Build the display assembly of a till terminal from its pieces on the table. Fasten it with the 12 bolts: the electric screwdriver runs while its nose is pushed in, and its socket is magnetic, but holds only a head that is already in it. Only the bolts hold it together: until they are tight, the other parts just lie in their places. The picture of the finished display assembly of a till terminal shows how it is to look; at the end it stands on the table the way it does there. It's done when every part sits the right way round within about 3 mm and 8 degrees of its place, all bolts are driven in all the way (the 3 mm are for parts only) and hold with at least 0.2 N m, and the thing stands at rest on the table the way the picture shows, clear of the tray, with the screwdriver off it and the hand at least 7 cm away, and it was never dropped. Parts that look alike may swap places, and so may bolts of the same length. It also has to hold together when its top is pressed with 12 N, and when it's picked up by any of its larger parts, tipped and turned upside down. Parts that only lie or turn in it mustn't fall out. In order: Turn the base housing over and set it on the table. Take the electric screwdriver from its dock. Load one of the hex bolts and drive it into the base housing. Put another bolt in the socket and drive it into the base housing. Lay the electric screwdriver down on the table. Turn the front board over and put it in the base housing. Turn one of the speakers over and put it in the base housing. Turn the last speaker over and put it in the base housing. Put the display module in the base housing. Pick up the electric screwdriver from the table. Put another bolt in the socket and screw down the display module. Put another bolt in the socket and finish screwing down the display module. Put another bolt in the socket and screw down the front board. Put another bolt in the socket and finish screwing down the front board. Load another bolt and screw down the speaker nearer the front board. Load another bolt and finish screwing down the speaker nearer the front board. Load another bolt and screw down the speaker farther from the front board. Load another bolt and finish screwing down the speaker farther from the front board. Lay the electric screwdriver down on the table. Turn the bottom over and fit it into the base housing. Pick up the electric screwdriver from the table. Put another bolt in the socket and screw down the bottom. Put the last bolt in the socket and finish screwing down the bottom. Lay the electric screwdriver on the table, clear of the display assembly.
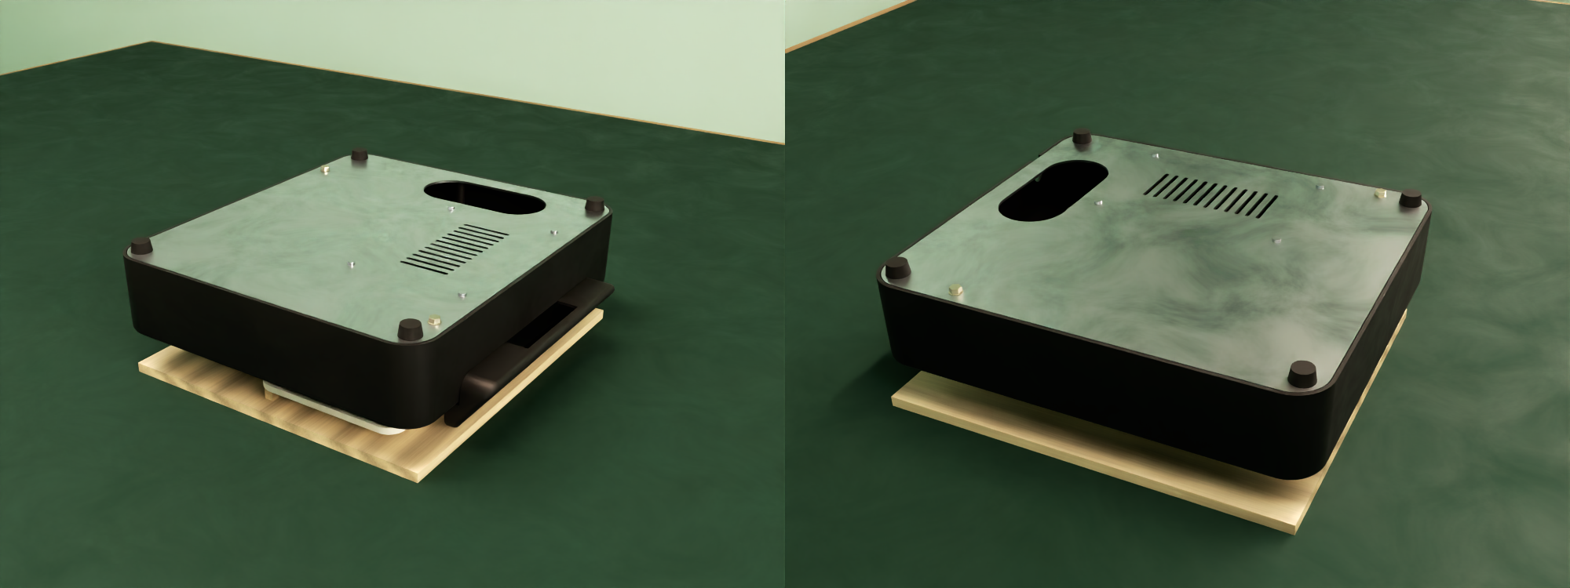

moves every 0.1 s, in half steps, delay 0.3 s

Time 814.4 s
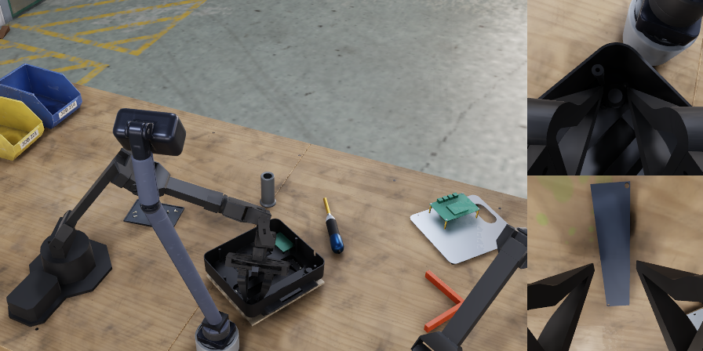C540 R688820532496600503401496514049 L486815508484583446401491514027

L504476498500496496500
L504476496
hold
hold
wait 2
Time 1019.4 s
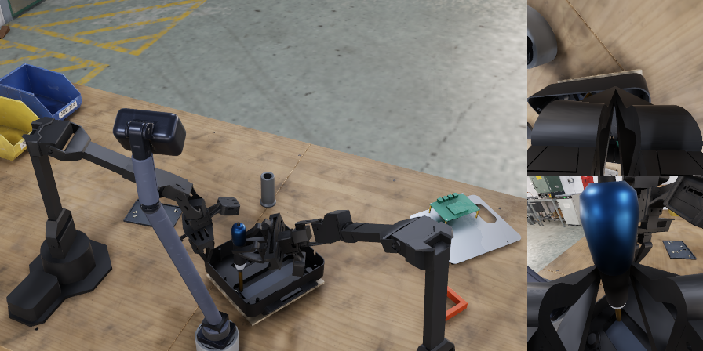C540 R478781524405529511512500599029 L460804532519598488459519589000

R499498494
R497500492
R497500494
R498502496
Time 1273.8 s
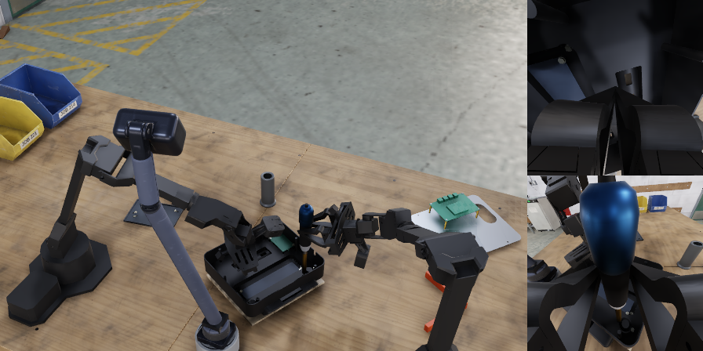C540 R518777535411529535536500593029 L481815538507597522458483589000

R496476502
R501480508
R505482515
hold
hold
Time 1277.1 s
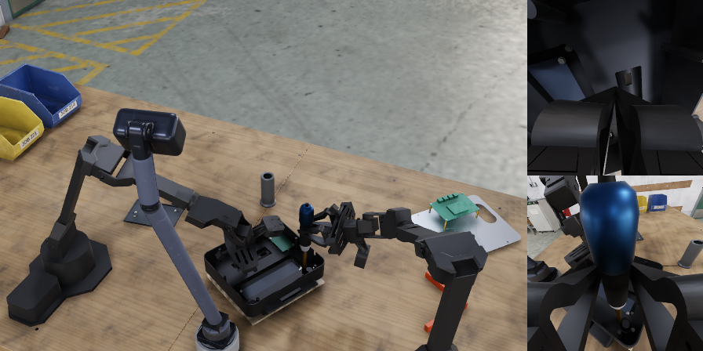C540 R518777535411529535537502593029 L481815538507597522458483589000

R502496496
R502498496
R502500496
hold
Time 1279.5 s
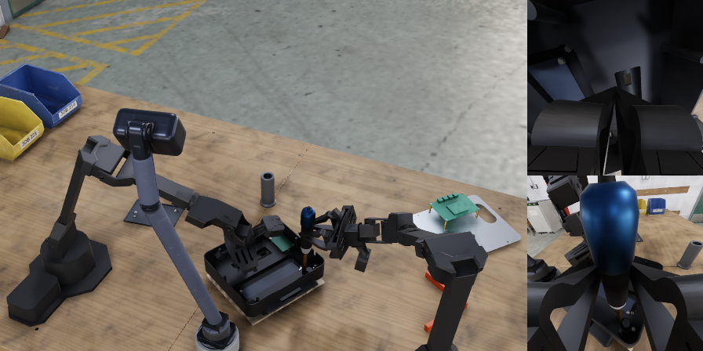C540 R519778534411527536537500593029 L481815538507597522458483589000

L510480499
R496510502499498494500
hold
R498512502499498494500
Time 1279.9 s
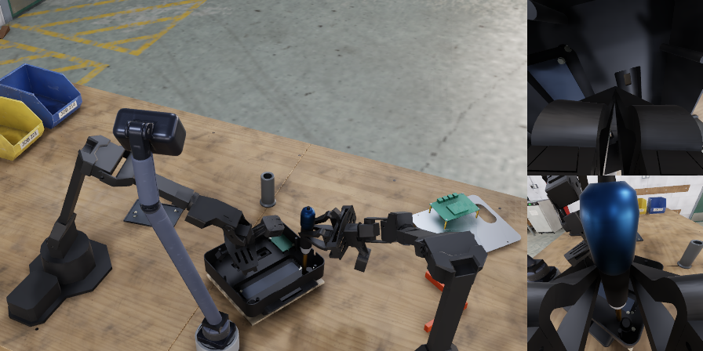C540 R518778534411527536537500593029 L481815538507597522458483589000

hold
R498512502
hold
R500512502
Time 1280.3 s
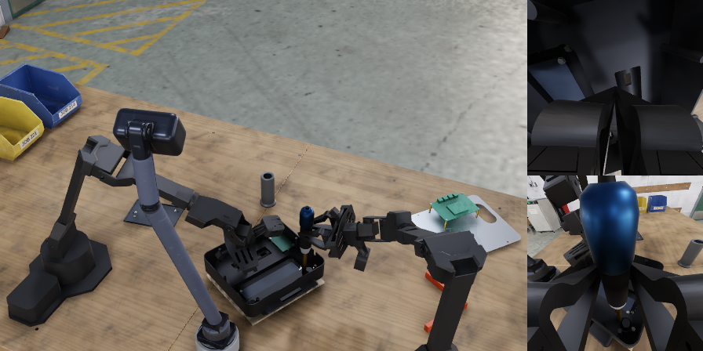C540 R518779535411528535537501593029 L481815538507597522458483589000

L510482499
L514490501499500492500
L516500504499498492500
L512506505501498494500
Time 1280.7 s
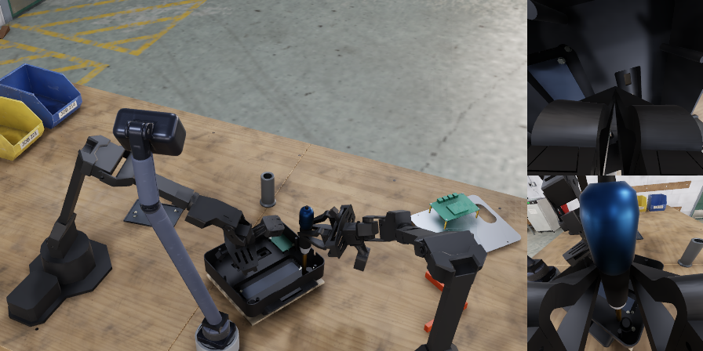C540 R518779535411529535537501593029 L481815538507597522458483589000

L501512506500498500500
L495514506
L496512504500500502500
L498508502
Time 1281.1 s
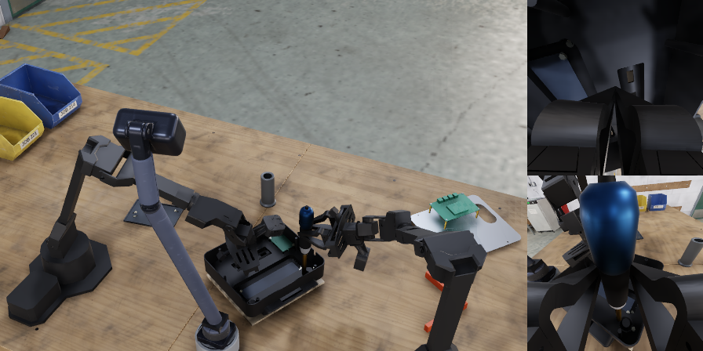C540 R518779535411529535537501593029 L482815538509597522458484589000

hold
hold
R502510502498500496500
hold
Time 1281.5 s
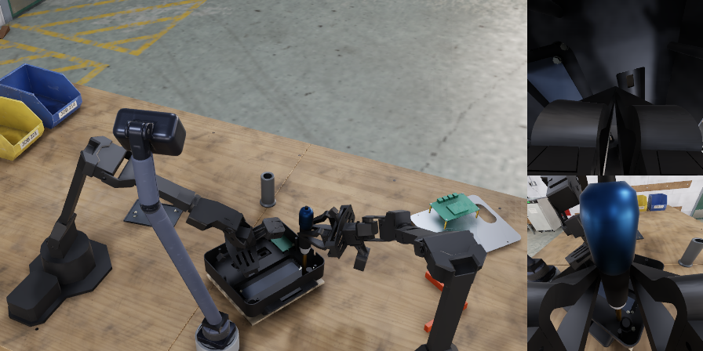C540 R518779535411529535537501593029 L482817539508597522458483589000

hold
hold
hold
hold
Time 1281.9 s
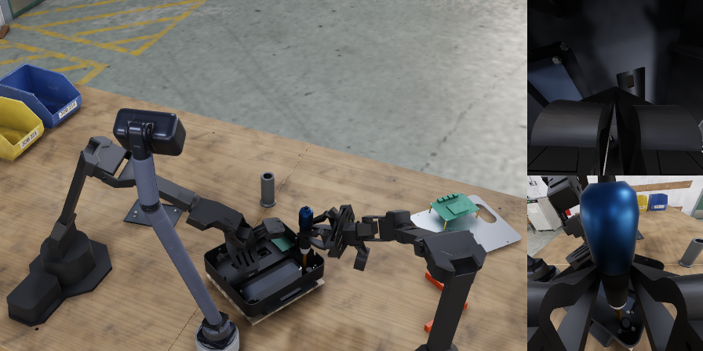C540 R518779535411529535537501593029 L482817539508597522458483589000

hold
hold
hold
hold
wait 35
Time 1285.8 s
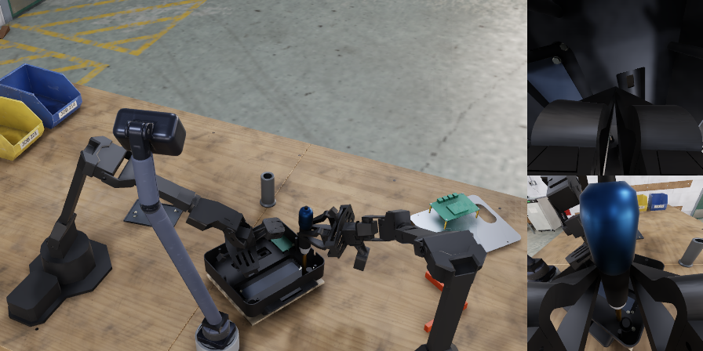C540 R518779535411529535537501593029 L482817539508597522458483589000

hold
R500498498502500498500 L500500498
R498482496508502501500 L502498496
R496462498512502503500
R494446499516500504500
R492442501
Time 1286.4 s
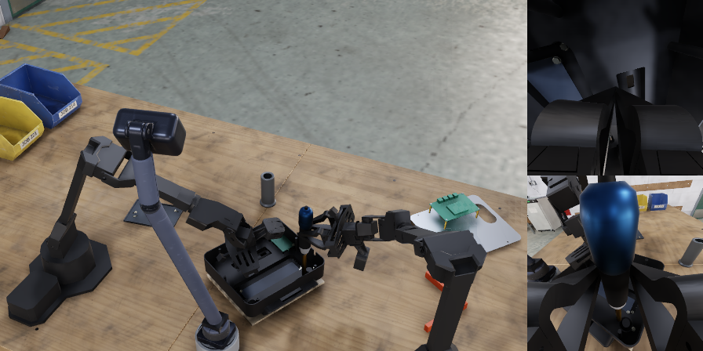C540 R518779535411529535537501593029 L482817539508597522458483589000

R494436501
R496432502512498505500
R498440500506494505500 L504496496500500498500
R498436498504494502500 L507468495498500496500
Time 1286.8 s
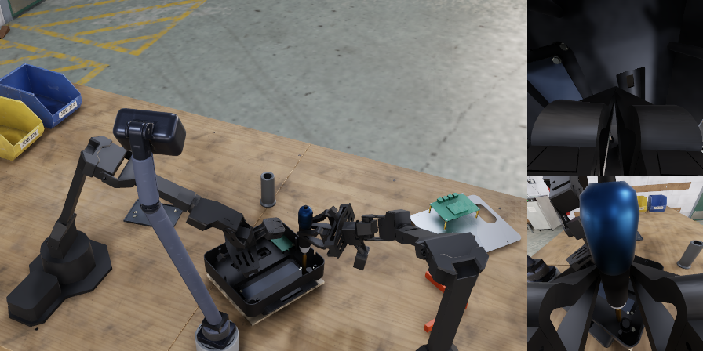C540 R517777534411529536537499593029 L482817539508597522458483589000

R498424500 L511434493499502492500
R500402504 L511406493497502490500
R497382510 L515384493
R495384528 L513376495497502488500
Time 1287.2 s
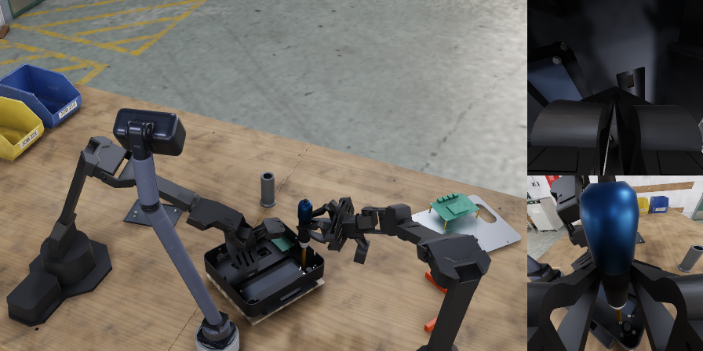C540 R517772534410529533535501594029 L482817539507597522457483589000

R493400546 L508380499497504490514
R494416562 L493400509498516496508
R495432572 L476422522498530502509
R496436576 L458446540499550510500
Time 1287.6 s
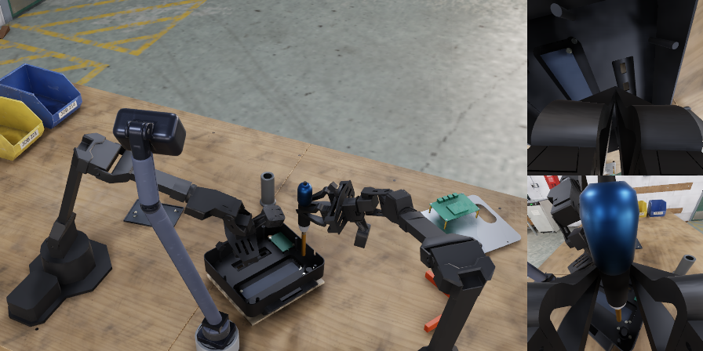C540 R517760537410529533535501594029 L482806539508597522459483590000

R496436574 L442464554499566514500
R495438572 L429478565498582518500
R495440570 L418484570496592520500
R495440566 L412490573494600517500
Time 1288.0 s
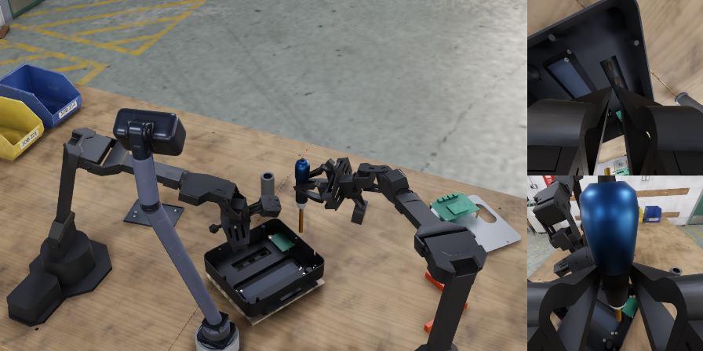C540 R516752547410529533535499594029 L478798542507598520480482596008

R495440564 L410494575492604517500
R496440558 L412500577491604513500
R495444552 L410506577489604513500
R493446548 L410514577489604509500
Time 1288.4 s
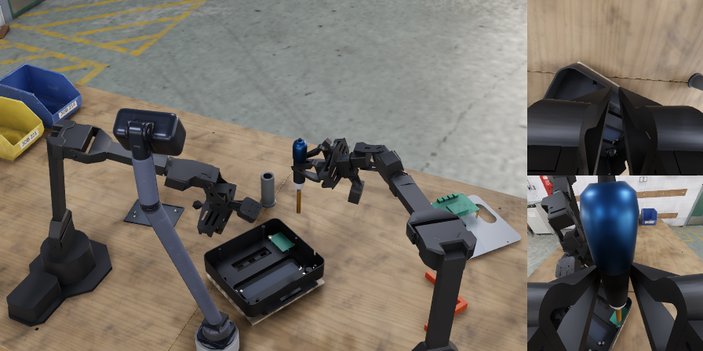C540 R515746558410529533535500594029 L464799553502599515537485592008

R493446546 L408518577489604507500
R494446542 L410526575490604503500
R496448536 L412532577490604501500
R497452532 L414536576490600499500
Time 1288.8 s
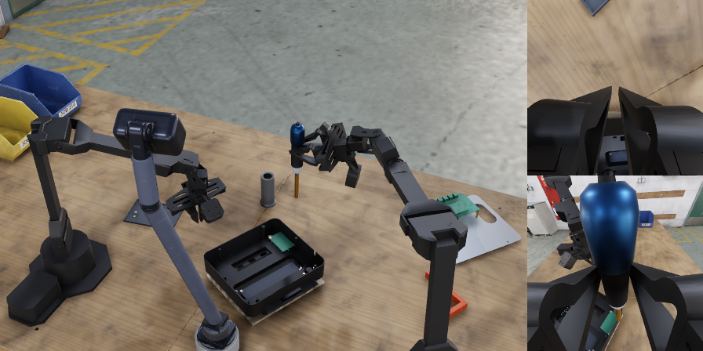C540 R514742567410529533535500594029 L450802566498600508586497551008

R499456530 L416536576490596497500
R500464524 L423536568490586495500
R502474518 L432534557492574495500
L447538543494556495500
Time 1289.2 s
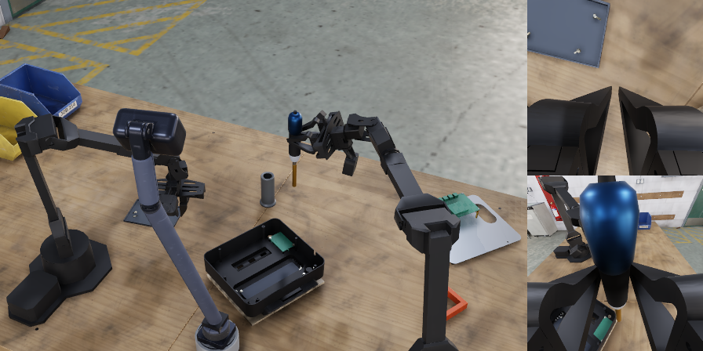C540 R513738573410529533534500594029 L435809579498600502600502490008

R504476504 L463542530496540496500
L478542518496522498500
L489538509
L498526504
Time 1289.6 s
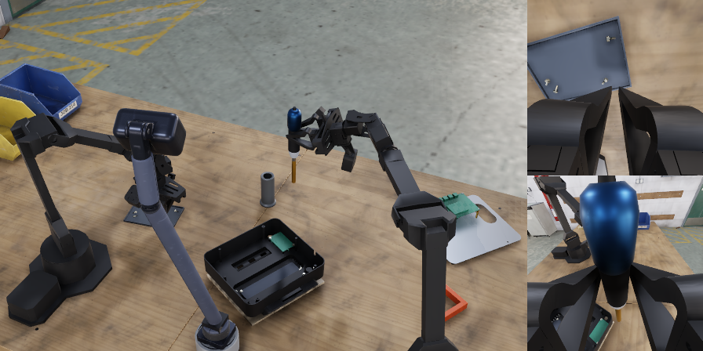C540 R513739576410529533534500594029 L424816588499600498586500449008

hold
hold
hold
hold
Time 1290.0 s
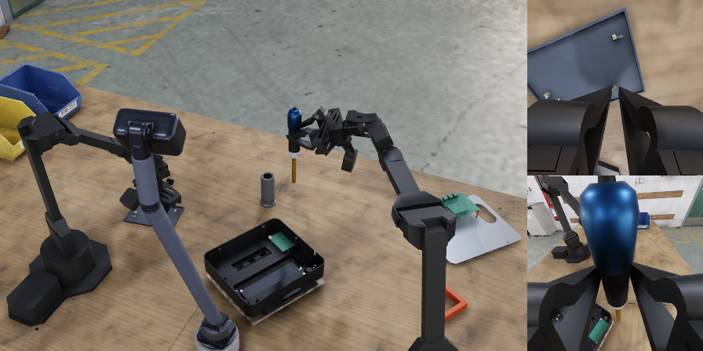C540 R513739577410529533534500594029 L422821590499600496583499444008

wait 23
L502498500502498498505
L502498502502490498500
L502498502502476500500
L502498502502460500500
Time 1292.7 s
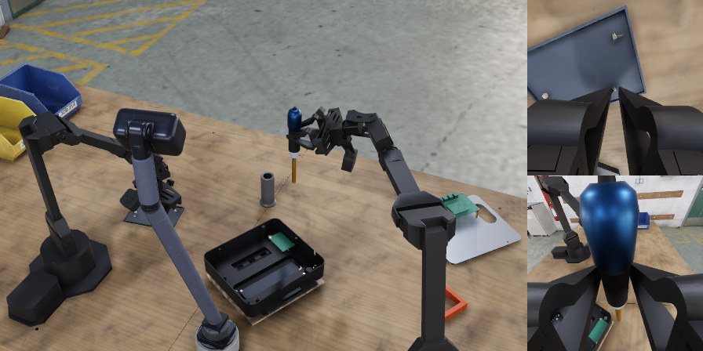C540 R513739577410529533534500594029 L422822590499600496583499444008

L502498502502444500500
L504496502502426500500
L506496505502410500500
L506496505502398502503
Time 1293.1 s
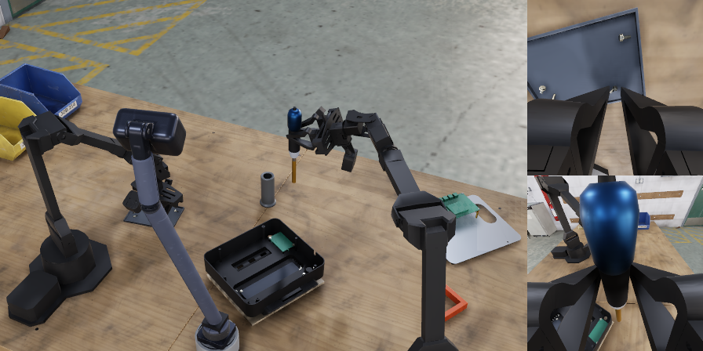C540 R513739577410529533534500594029 L422822590499600497591499458013

L507494507502392500500
L507494507502390500496
L509492509502388500500
L509492509502386500500
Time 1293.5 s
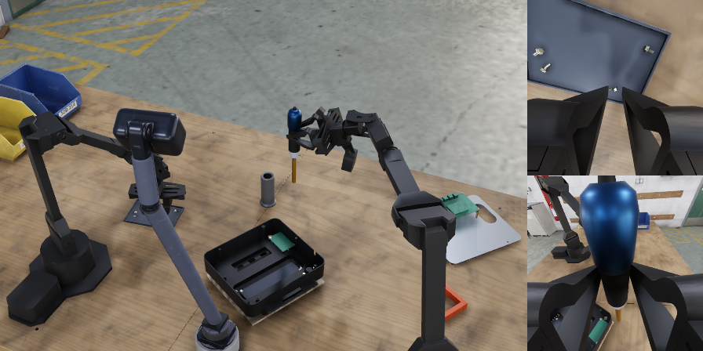C540 R513739577410529533534500594029 L422822590499600497599501510016

L509492509502386500500
L509492509502386500500
L509492509502388500500
L509494509502386500500
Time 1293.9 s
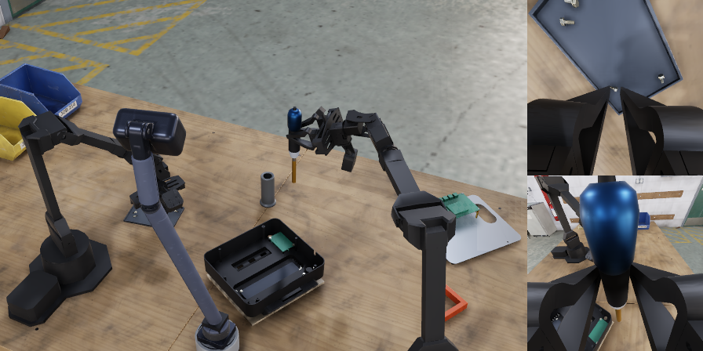C540 R513739577410529533534500594029 L422822590499600497572503570012

L509494509502386500500
L509494509502386500500
L511492509502386500500
L511492509502386500500
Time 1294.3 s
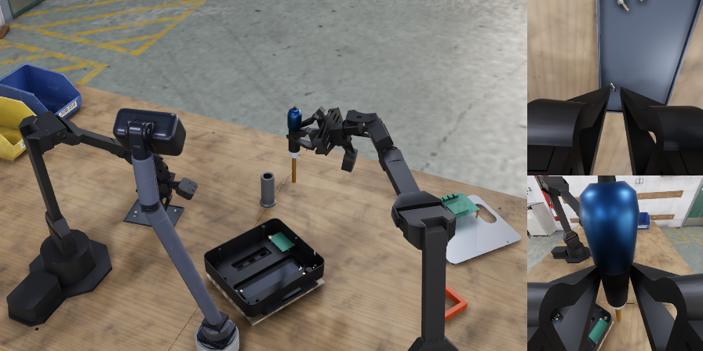C540 R513739577410529533534500594029 L422822590499600497512503599012

L511492509502386500500
L509492509502388500500
L509492509502388500500
L509492509502386500500
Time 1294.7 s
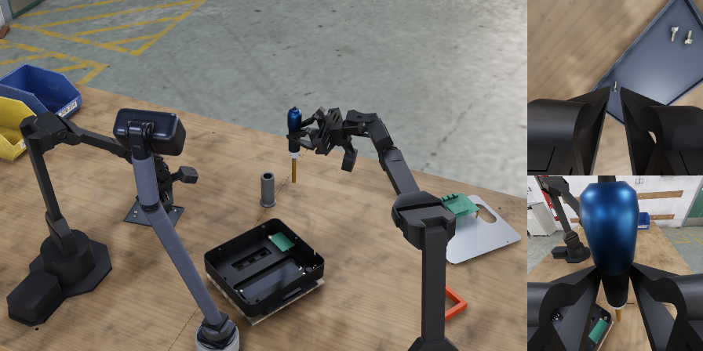C540 R513739577410529533534500594029 L422822590499600497447502585012

L509494509502386500500
L509494509502386500500
L509494509502386500500
L509494509502386500500
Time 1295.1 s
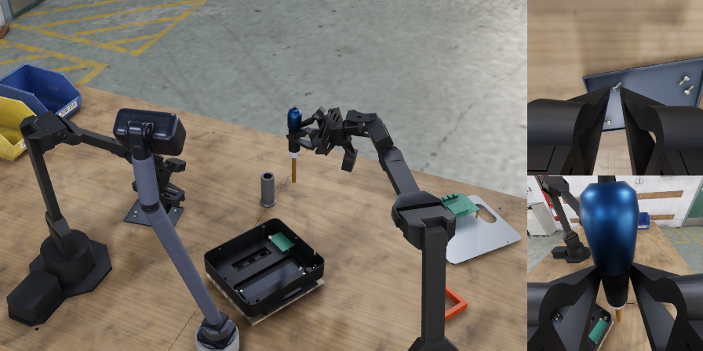C540 R513739577410529533534500594029 L422822590499600497406500533012

L509492509502386500500
L509492509502386500500
L509492511502386500500
L509492509502386500500
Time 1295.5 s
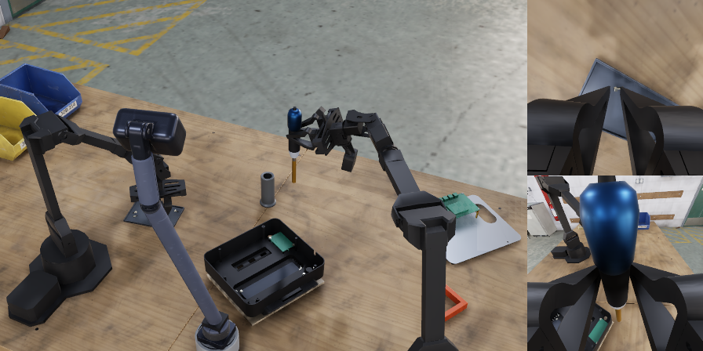C540 R513739577410529533534500594029 L422822590499600496406498466012

L509494509502388500500
L511494509504388500500
L511494509504394500500
L511492507504404498500
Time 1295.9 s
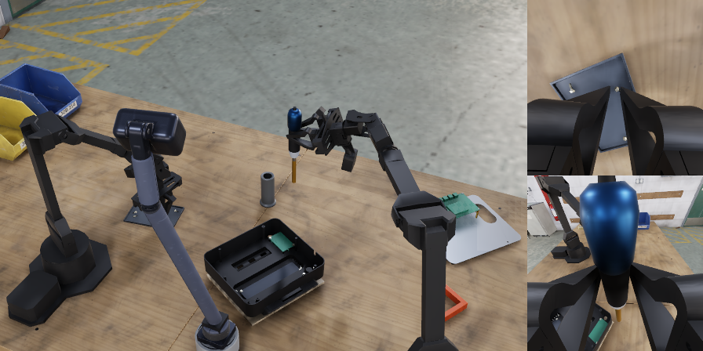C540 R513739577410529533534500594029 L422822591499600496448497415012

L509494507502420498500
L506498503502438500500
L502504500500454500500
L500512500500472500500
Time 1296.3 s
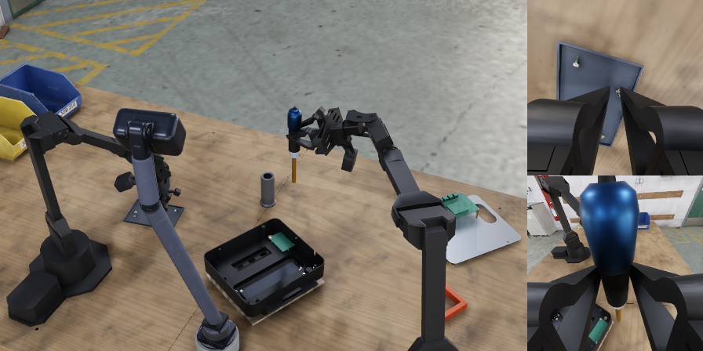C540 R513739577410529533534500594029 L423822591499600497508497400012

L500518500
L500520498
L500516500
L500510500
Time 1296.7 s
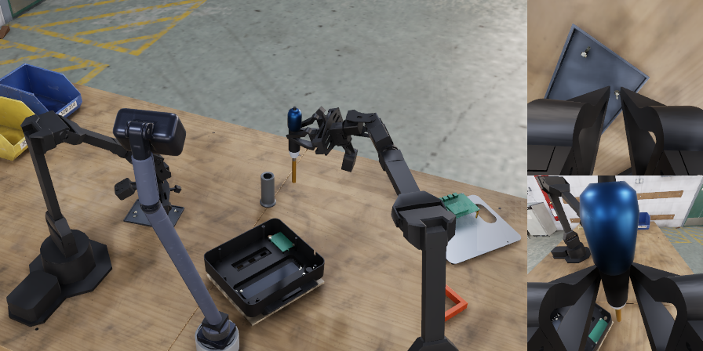C540 R513739577410529533534500594029 L423823591499600497532497405012

hold
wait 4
L500504500500500500497
hold
hold
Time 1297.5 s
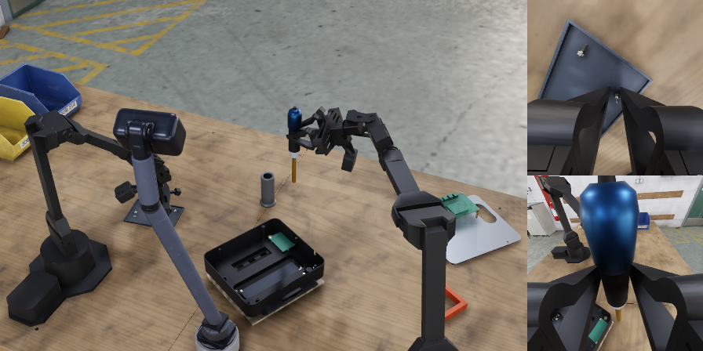C540 R513739577410529533534500594029 L423826591499600497533497406012

L500504500500500500497
hold
hold
hold
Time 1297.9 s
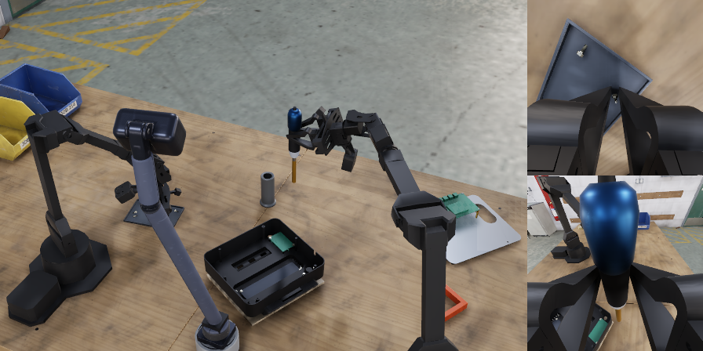C540 R513739577410529533534500594029 L423826591499600497533497406006

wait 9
L503502506
L509496515502500498500
L512494521
L515494526
L514494524
L510494517502500498506
hold
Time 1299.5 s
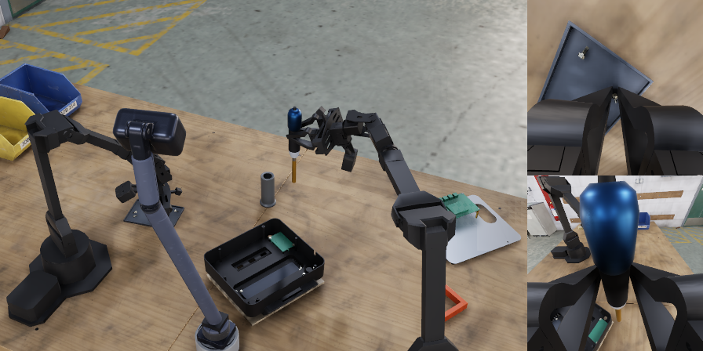C540 R513739577410529533534500594029 L423826591499600497533497406006

hold
L507482509502500496500
L507466509505500494497
L498460504
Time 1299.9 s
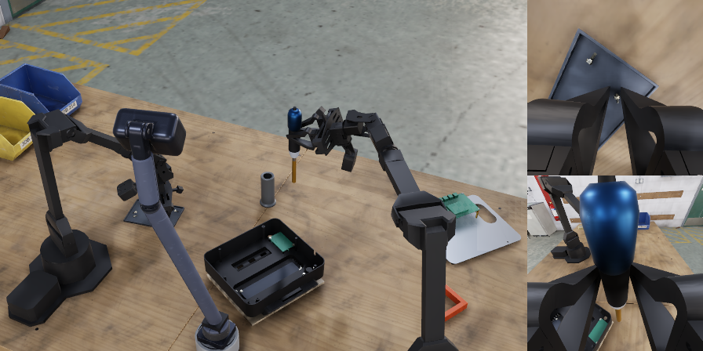C540 R513739577410529533534500594029 L424826593499600497533497406012

L486462501505500494500
L482474498
L482486496
hold
hold
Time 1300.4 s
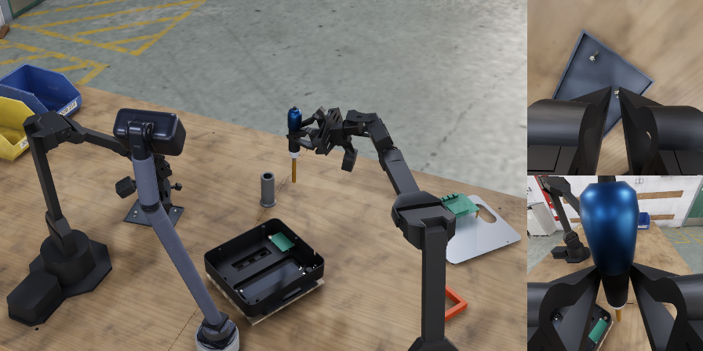C540 R513739577410529533534500594029 L423822593500600498533498406008

hold
hold
hold
hold
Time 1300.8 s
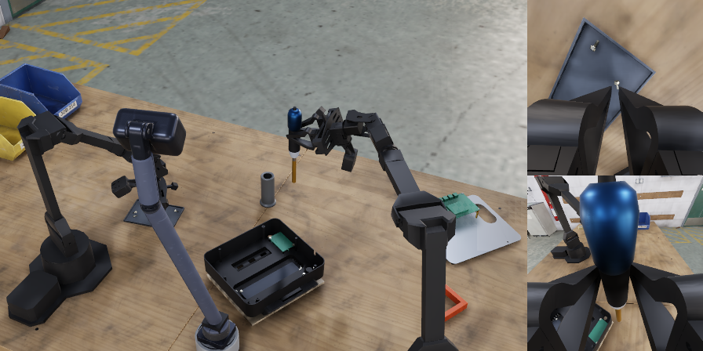C540 R513739577410529533534500594029 L421822592500600497533498406008

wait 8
R503466494 L500496500500496498500
R501462490 L500508498500490500500
R501460488 L500516498500484500500
L502520496500484500500
L502518496500490500500
L502514496
L502510498
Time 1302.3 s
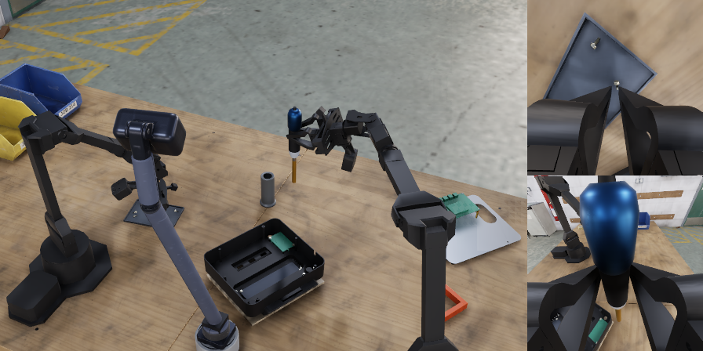C540 R513739577410529533535500594029 L421823592500600497538497408008

L502506498
hold
hold
hold
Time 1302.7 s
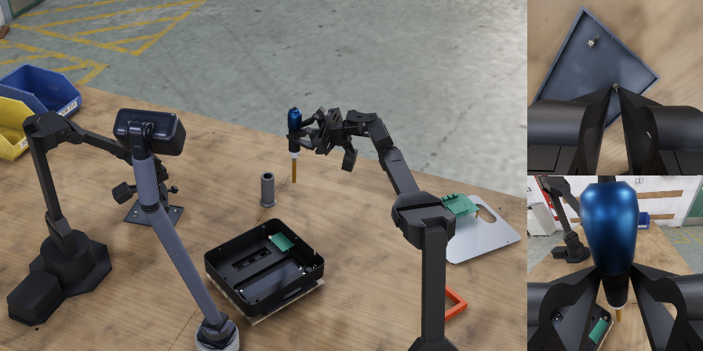C540 R513739577410529533535500594029 L421826592500600497541497409008

hold
hold
hold
hold
hold
L502502498500500500492
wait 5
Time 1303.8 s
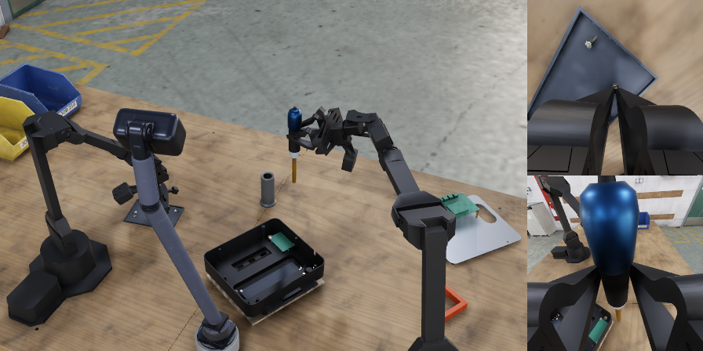C540 R513739577410529533535500594029 L421826591500600497541497409002

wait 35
L500500502
L504480504502500496500
L511456509503502494500
L531436507497506486500
L558426506491514475500
L587434499477522466500
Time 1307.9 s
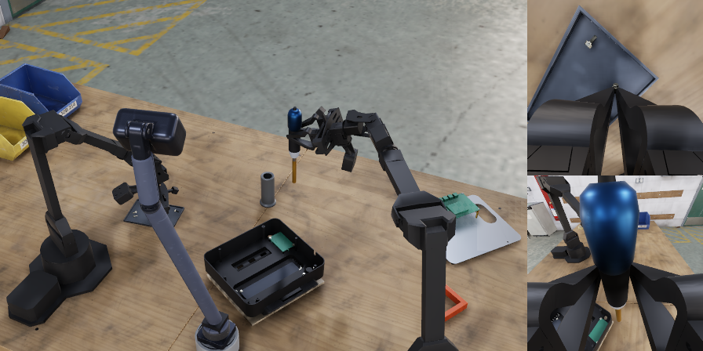C540 R513739577410530533534500594029 L421825591499600497541497409002

L611444493468528457500
L628450489463532450500
L634452486464532444500
L638446484466530438500
